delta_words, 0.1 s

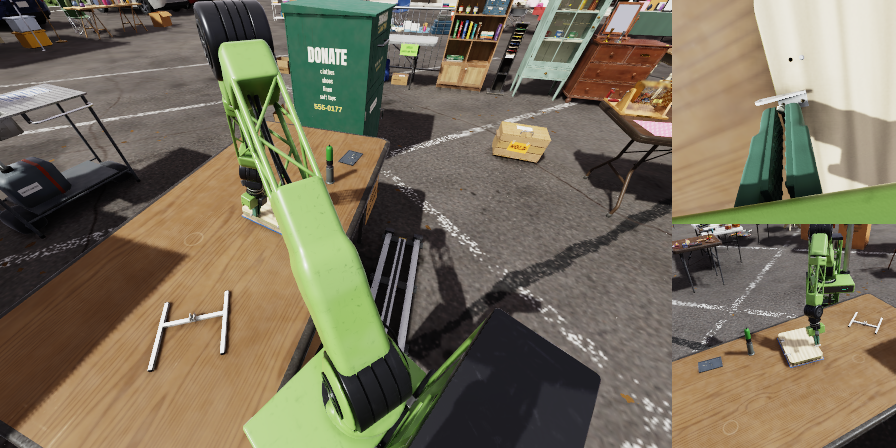R -344 746 803, -20 98 5, 49 5 87, 6. Base. Camera 790, 0 71 71, 100 0 0

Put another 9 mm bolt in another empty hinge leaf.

R down 3 tipaway 0 close 6
